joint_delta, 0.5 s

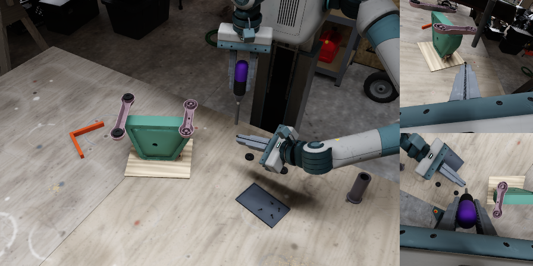R joints 112 7 -95 95 -69 86 -115, 529 76 378, 0 0 -100, 36 -93 0, 33. L joints 56 50 -73 97 -47 57 -55, 533 102 182, -20 -89 -40, -91 2 42, 2. Torso joints 741. Base. Camera 1266 409 976, -61 -38 -70, -53 85 0

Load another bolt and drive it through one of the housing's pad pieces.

R501500500500500501500490 L407474609493545526201498 B500500500
